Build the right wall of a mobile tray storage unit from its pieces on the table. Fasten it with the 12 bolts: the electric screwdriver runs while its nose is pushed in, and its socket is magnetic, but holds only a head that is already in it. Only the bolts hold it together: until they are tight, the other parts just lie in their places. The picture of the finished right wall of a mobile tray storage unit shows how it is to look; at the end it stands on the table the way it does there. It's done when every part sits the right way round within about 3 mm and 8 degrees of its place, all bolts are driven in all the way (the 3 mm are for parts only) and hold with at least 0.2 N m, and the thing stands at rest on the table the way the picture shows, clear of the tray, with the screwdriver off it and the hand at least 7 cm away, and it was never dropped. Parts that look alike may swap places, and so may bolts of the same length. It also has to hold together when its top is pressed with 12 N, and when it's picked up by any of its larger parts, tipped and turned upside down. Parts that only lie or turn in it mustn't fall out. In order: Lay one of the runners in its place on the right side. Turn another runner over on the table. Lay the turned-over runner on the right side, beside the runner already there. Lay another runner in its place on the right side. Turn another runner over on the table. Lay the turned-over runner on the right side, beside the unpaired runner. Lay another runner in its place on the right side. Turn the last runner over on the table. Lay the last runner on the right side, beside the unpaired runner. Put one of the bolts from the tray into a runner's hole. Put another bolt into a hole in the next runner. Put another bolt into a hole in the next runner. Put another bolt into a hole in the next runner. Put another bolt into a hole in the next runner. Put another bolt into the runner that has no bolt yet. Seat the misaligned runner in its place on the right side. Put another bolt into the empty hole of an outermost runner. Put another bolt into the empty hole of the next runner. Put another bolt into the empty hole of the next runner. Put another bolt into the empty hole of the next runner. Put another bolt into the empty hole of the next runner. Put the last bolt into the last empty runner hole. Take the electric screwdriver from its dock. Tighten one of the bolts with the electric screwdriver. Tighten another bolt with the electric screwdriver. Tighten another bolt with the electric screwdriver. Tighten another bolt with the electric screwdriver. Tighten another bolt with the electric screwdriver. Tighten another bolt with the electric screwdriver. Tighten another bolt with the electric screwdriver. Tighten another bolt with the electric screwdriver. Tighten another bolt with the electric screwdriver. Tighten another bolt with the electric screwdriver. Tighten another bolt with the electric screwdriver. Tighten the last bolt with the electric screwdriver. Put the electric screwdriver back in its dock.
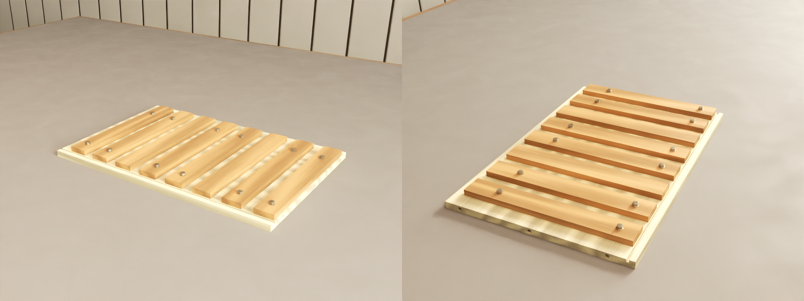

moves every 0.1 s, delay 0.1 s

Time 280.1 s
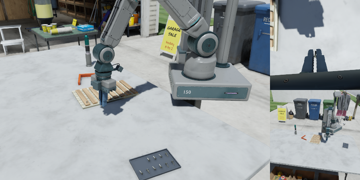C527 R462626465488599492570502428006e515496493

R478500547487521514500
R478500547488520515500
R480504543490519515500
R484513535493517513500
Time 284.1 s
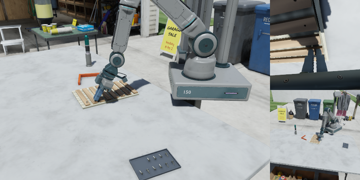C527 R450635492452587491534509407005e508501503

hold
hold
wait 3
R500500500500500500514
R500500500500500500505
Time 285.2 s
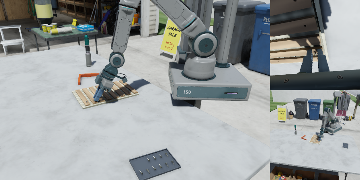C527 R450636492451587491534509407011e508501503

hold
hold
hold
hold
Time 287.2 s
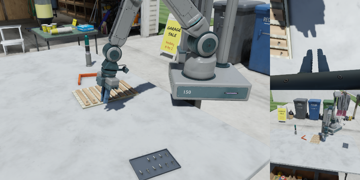C527 R467627466486599496570507429011e519494485

R528499453514481486500e504508462
R527500454515481488500
R526500456515481489500
R528500455516481490500
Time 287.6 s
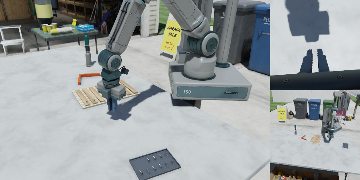C527 R479627447502599516588505453011e521498468

R528500455516481491500
R528500454517481493500
R527499455517481494500
R527499455517481495500
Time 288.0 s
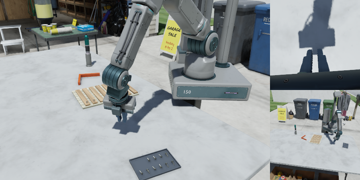C527 R490627428505591540598503480011e525507450

R527499456517481497500
R528499455518481498500
R527499455518481499500
R526501455518481501500
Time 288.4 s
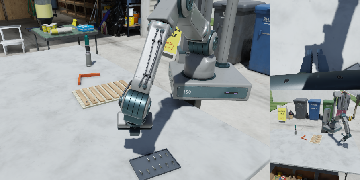C527 R502626409494578562600501508011e534521431

R526503456517481502500
R522512464514484502500
R516521475511488502500
R508522487506493502500
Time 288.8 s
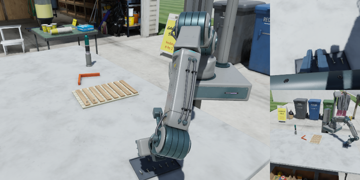C527 R511630394476563574595500531011e546539418

R503517494502497501500
R499509499500499500500
hold
R500501500
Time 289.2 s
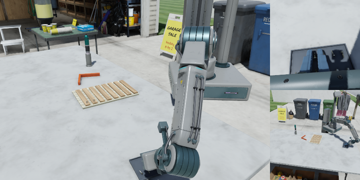C527 R511635392474562574594500534011e547545416

hold
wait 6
R499503500
R499506500500499500500
R499506500
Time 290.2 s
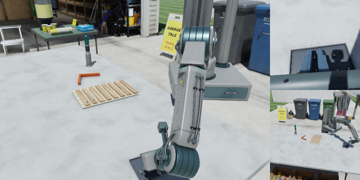C527 R511636392474562574594500534011e547546415

R499505500
R499504500
R499504500
hold
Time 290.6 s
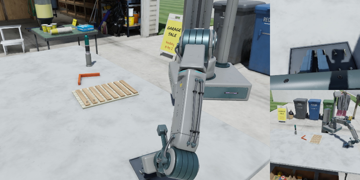C527 R511638392473562574594500534011e547547415

hold
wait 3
R500501500500500500489
hold
hold
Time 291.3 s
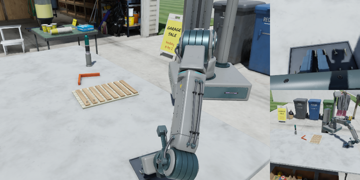C527 R511638392473562574594500534006e547547415

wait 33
R500498500
R499488502499500500500
R497476507497502499500
R493469519492505498500e485452521
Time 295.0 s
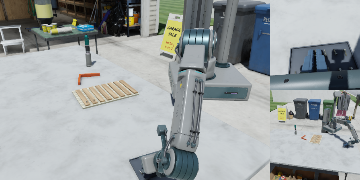C527 R511635393473562573594500534006e546542417

R488472531488507496500
R483483543485509495500
R481494549483510495500
R479499550482510496500
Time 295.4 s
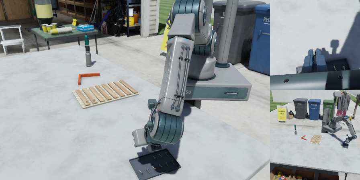C527 R505626407484576563597500524006e537518432

R478499549482510497500
R478499549482510497500
R478499549482510497500
R479499549482510498500
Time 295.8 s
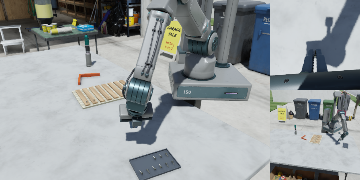C527 R496626428496590543600500510006e529503452

R479499549482510499500
R478499548481510500500
R477499549481510501500
R479499550482511502500
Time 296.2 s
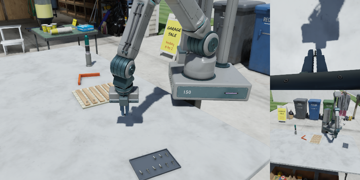C527 R487626448501599517600500495006e523494474

R481499550482511502500
R481500550482510503500
R480500550482510503500
R481500550482510504500e494504574
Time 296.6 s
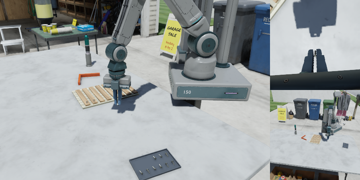C527 R478626469498600491598500480006e519492501

R481500551481510505500e499508576
R481500553481510506500e505513580
R481502552482510506500
R484510542485509506500
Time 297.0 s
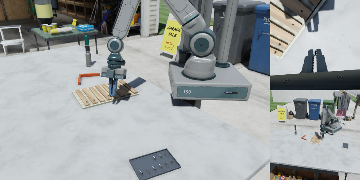C527 R470626490488593466594500466006e520497534

R488518530489507505500
R493519516494504503500
R497514507
R499507501
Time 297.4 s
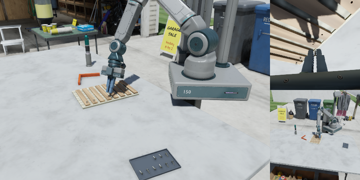C527 R466632501480587455591499459006e520508552

R500503500500500500500
hold
hold
hold
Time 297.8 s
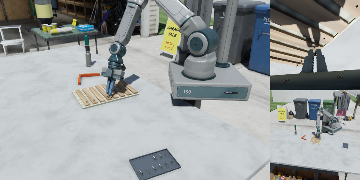C527 R466633501480587455591500459006e520509552

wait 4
R501500500500500501500
R501501500502500503500
R501501501503500505500
R500501501503500506500
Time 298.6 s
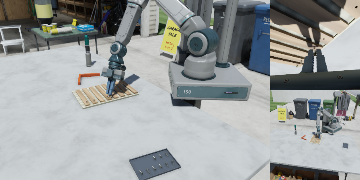C527 R466634501478587456591503459006e520508553

R500501501502500505500
R500502500501500503500
R500503500
R500504500
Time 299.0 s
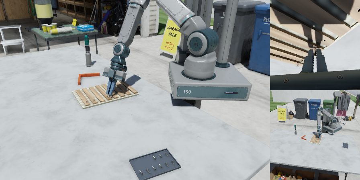C527 R466634501472587459591509459006e521509554

R500504500
R500503500
R500502500
hold
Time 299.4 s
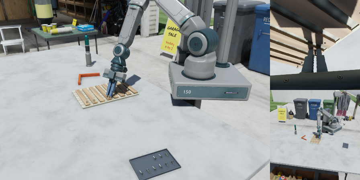C527 R466636501472587459591509459006e520510555

hold
R500500500
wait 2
R500500500500500500515
R500500500500500500505
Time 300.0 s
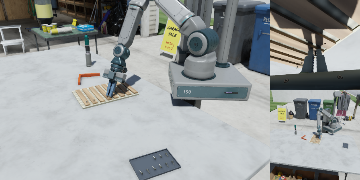C527 R466636501472587459591509459020e520511555

hold
hold
hold
hold
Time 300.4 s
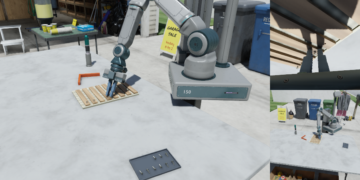C527 R466636501472587459591509459011e520511555

hold
hold
hold
hold
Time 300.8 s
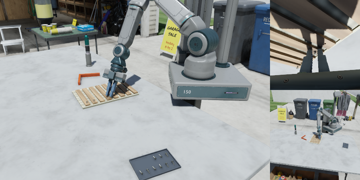C527 R466636501472587459591509459011e520511555

hold
hold
hold
hold
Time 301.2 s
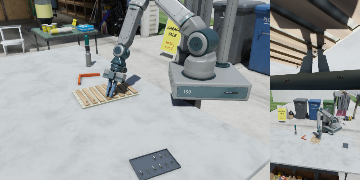C527 R466636501472587459591509459011e520511555

hold
R500499500
R501491497501500499500
R503481493503498498500
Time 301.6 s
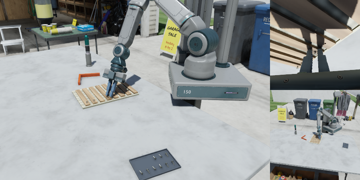C527 R466635501473587459591509459011e520509554

R510479480508495496500
R517484466512492494500
R520491458515491494500
R521495458515491494500e496476414
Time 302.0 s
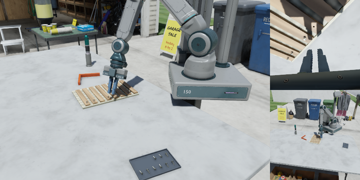C527 R472628489483594470595508469011e519495527

R520497460515492495500e501484420
R519499460515492495500
R519500459515492496500e509495428
R520499456516491496500e513499433
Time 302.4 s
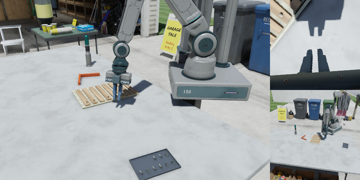C527 R480627472492599489598506482011e521490495

R522499454517490496500e516502435
R523499450518489497500
R523500449519489498500
R523499450519490499500e520513444
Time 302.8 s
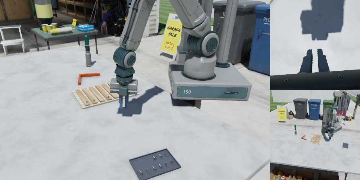C527 R489627452496599514600505498011e529492469

R524499452518490500500
R522499453518489500500
R521500452518489500500
R520501451518489501500
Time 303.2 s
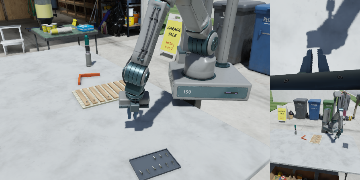C527 R499626433492592538599503515011e536500449

R521501451518489503500
R522500451518489503500
R523500452517489504500
R522500453517489505500
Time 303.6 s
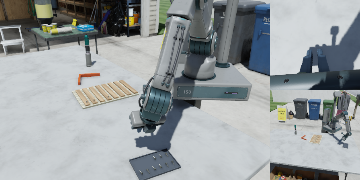C527 R508626412480579558595501531011e545514430

R521500454517489505500
R518509462514491504500
R514520473511493504500
R508523486507495503500
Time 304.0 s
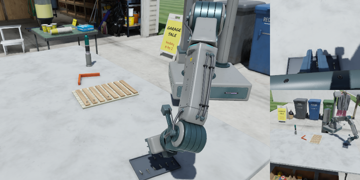C527 R515630396467564570590500543011e555533417

R504518494
R500509499
hold
hold
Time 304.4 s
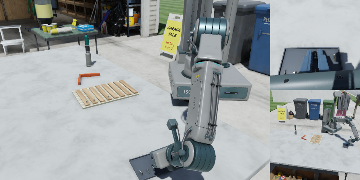C527 R516635395465561571589500545011e556538415

hold
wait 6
R500502500500502500500
R500505500500504500500
R500507500500504500500
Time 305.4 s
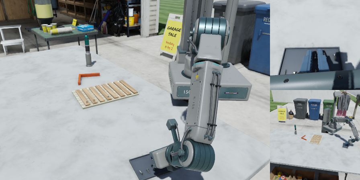C527 R516635395466562571590500543011e555540414

R499506500
R499505500500501500500
R500504500
R500503500
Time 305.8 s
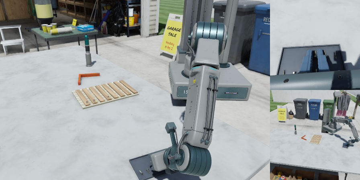C527 R516638395468561572591500540011e554542414

hold
hold
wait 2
R500501500500500500489
hold
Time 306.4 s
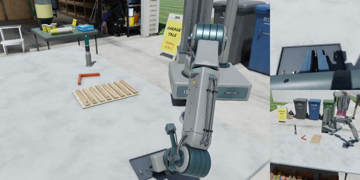C527 R516638394468561572591500540011e554542414

hold
hold
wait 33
R499494501499500500500
R499484503
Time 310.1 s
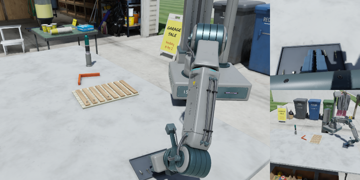C527 R516638394468561572592500540006e555542414

R496473510496502498500
R492469520492504496500
R487474532488506495500
R484487541486506495500
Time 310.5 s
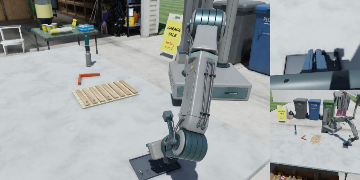C527 R514628400473568568593500537006e551524422

R482497546485507494500
R482499548484507494500
R481499548483507495500
R482499548483507496500
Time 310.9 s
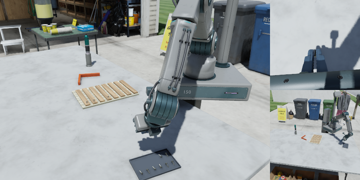C527 R506626420485584553596500528006e542506438

R482500548484508496500
R482500547484507496500
R482500546483507497500
R483500545483507497500
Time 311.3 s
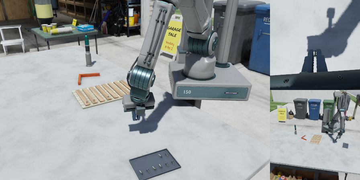C527 R499626439494594532598500518006e534495457

R483499545483507497500
R482499545483507498500
R482499546483507499500
R483499547483507499500e483494563
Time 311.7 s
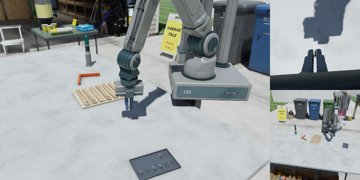C527 R491626458500600509600500508006e526489480

R483499549483507499500e487497565
R482499549483507500500e489501567
R482499549483507501500e492505569
R482499549483507501500e496508570
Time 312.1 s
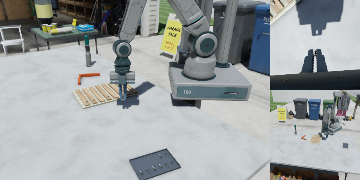C527 R484625478500599484600500497006e522489507

R482500548483507501500
R482500548483507502500
R485506543484506502500
R489515534487505502500
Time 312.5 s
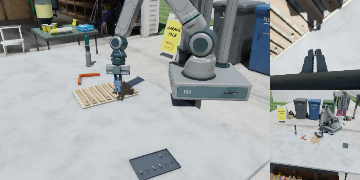C527 R476625498495592461599500487006e522497538

R493520521492503501500
R497517509496502501500
R500510502
hold
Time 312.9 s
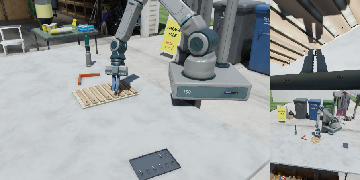C527 R474632505492587452599500483006e521505550

hold
hold
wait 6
R500501500500500501500
R500503501501500504500
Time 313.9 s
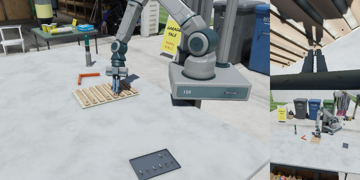C527 R474633505492587452599500483006e521505550

R500504502501500505500
R500504502
R499503501500500502500
R499503500
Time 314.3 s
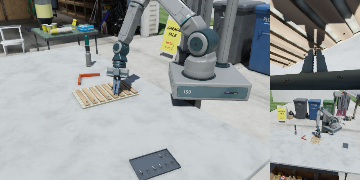C527 R474634506487587453598505483006e522507553

R500503500
R500503500
R500503500
hold
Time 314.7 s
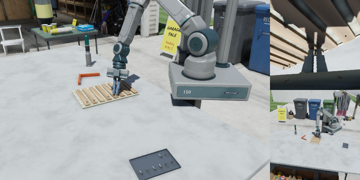C527 R474636506487587453598506483006e522508554

hold
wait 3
R500500500500500500514
R500500500500500500505
hold
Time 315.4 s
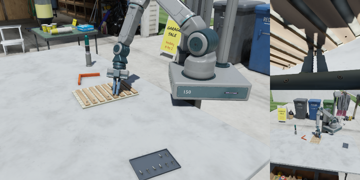C527 R474636506487587453598506483017e521508554

hold
hold
hold
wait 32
R500497499
